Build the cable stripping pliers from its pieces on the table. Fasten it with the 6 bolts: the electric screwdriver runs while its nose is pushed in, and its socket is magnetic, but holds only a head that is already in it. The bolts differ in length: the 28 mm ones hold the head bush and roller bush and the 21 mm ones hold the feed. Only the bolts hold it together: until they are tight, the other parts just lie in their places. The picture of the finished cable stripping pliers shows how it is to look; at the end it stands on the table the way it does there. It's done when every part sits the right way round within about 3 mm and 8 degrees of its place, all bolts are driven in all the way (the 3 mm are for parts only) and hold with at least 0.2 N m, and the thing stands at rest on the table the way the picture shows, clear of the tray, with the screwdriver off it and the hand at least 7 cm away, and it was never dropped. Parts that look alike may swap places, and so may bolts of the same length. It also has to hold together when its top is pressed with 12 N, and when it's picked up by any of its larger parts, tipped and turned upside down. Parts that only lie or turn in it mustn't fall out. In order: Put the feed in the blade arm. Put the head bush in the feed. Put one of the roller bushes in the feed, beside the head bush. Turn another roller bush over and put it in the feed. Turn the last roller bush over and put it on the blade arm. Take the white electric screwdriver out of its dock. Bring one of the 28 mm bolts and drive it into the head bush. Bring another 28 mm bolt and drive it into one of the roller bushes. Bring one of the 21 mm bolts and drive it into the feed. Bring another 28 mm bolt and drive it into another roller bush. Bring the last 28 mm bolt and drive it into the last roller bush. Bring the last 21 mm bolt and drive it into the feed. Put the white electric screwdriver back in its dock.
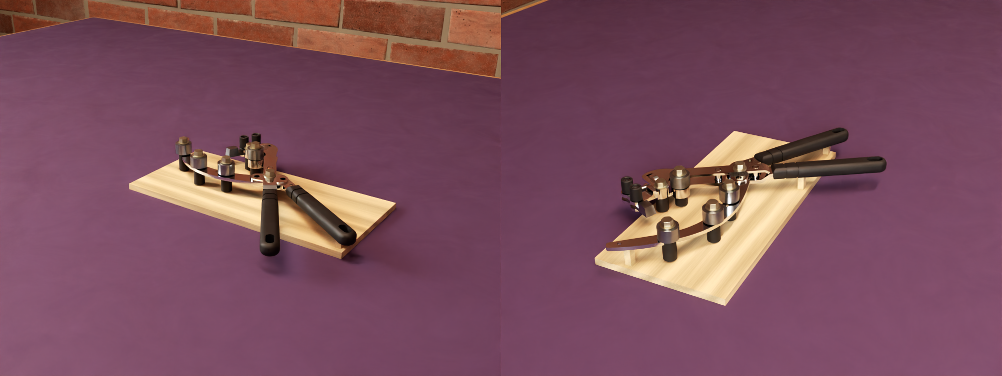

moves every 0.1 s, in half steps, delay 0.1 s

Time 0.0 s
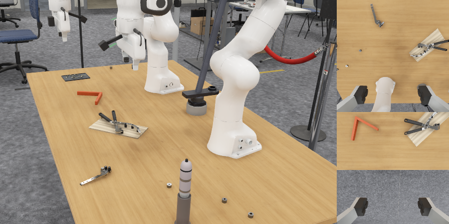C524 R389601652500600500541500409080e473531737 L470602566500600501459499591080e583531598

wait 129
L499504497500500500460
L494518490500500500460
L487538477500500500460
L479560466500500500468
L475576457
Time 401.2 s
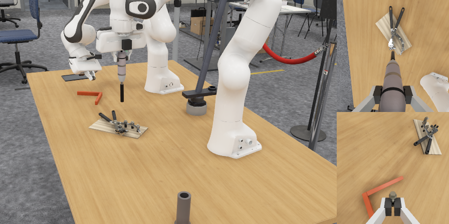C524 R411666704554569452454477414004e456536740 L457611609499600502582500557032e572528591

R552490394487510473500
R552490394487510473500
R552492394487510473500
R553496392489510474500
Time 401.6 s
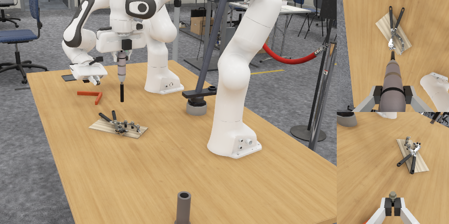C524 R421664681561554443444479420004e455538734 L457611609499600502582500557032e572528591

R553498392489508474500
R550498393487508473500e485528451
R548498392488508471500
R550500393490508472500
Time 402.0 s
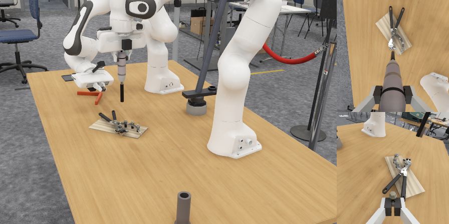C524 R431663659566538435436484425004e451542726 L457611609499600502582500557032e572528591

R551502396490506472500
R551504396490506472500
R552506394490506472500
R551506396490504472500
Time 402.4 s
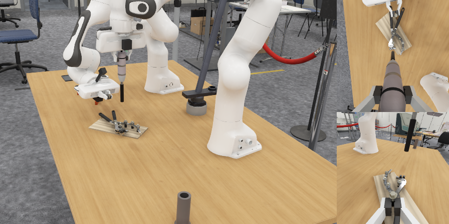C524 R440663637569519431431492428004e447550716 L457611609499600502582500557032e572528591

R549508404491504475500
R546508418493504483500
R546506434496504491500
R539502453
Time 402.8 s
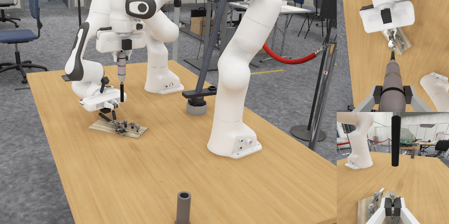C524 R450664617570503429429500430004e444559707 L457611610499600502582500557032e572528591

R530502469501502498500
R518500483
hold
hold
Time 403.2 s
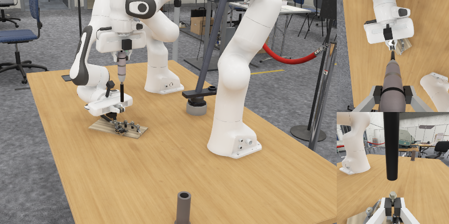C524 R457665610569502428428501431004e445561704 L457611609499600502582500557032e572528591

hold
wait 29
L499504502
L497514501
L497522501
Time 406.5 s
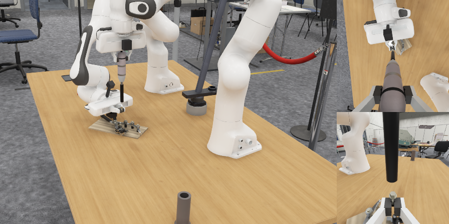C524 R456665610569502428428501431004e445561704 L457612610499600502582500557032e572528591

L498524499
L498518499
L500514500
L500510500
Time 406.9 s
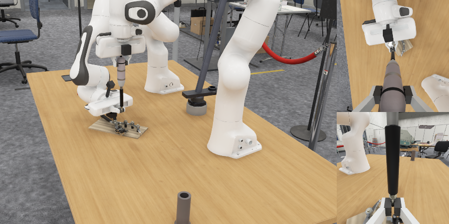C524 R456665610569502428428501431004e445561704 L456617610499600502582500557032e570528591

L500508500
L500508500
L500510500
L500512500
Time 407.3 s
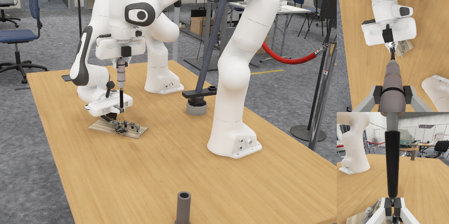C524 R456665610569502428428501431004e445561704 L456618610499600502582499557032e569528591

L500512500
L500512500
hold
L501504498
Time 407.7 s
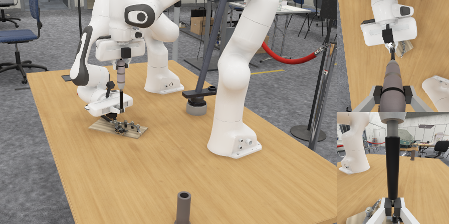C524 R456665610569502428428501431004e445561704 L456619610499600502582499557032e568528591

L501496498
L500494500
hold
hold
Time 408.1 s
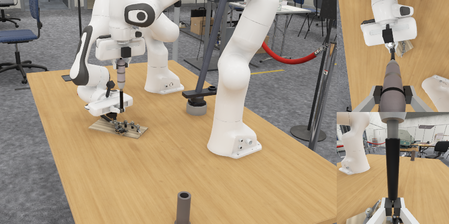C524 R456665609569502428428501431003e445561704 L456619610499600502582499557032e568528591

hold
hold
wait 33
R500498500500500500521
R500500500
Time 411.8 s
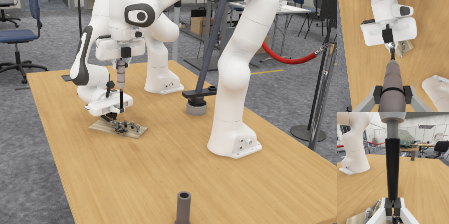C524 R456665610569502428428501431003e445561704 L456619610499600502582499557032e568528591

hold
hold
hold
hold
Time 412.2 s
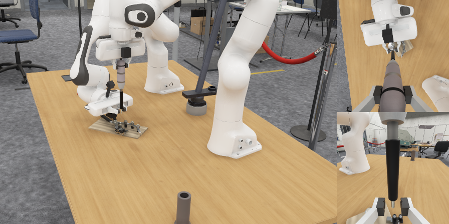C524 R456665610569502428428501431024e445561704 L456619610499600502582500557032e568528591

hold
R491500509
R477500522500500500482
R461504540507500508500
R453514554520502517500
R448522563535506532500
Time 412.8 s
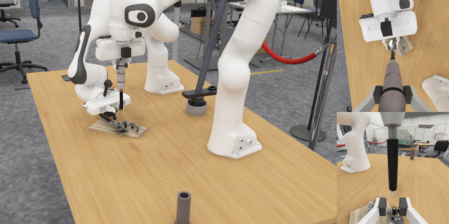C524 R452665614569504428428501431013e445560706 L456619610499600502582500557032e568528591

R447532569549510544500
R449530566553510549500 L500508500
R454530561549510544500 L502524501
R466534547538508536500 L501542503
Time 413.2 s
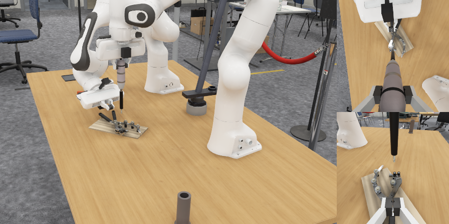C524 R442671628559543431423502436002e453549712 L456619610499600502582500557032e568528591

R480542530524506524500 L500552504
R492542516513504514500 L498550504
R496536507e498516478 L499540502
R500524500 L499528502
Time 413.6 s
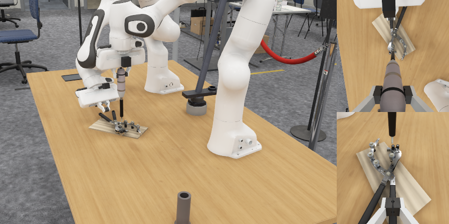C524 R436678636546565439420500440002e457547712 L456630610499600502582500557032e563528592

R501518498 L500522500
R500508500 L502516501
L500508500
L500502500
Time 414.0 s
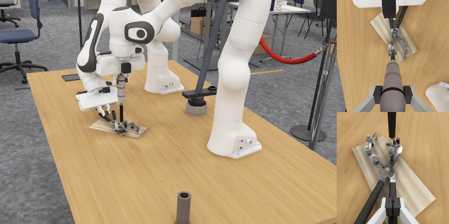C524 R436682636545566440420500440002e456549709 L456635610499600502582500557032e560528592

hold
hold
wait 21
L501500498
hold
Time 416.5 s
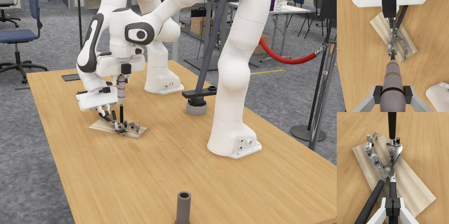C524 R436682636545566440420500440002e456549709 L456635610499600502582500557032e560528592

L503502499
L503502499
L503504499
L500504500
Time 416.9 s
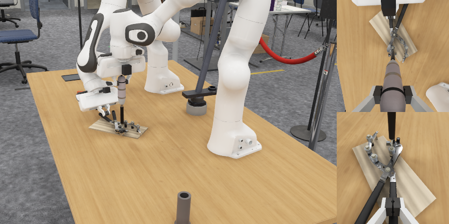C524 R436682636545566440420500440002e456549709 L456636610499600502582500557032e560528592

L500504500
L500504500
L500504500
L500506500
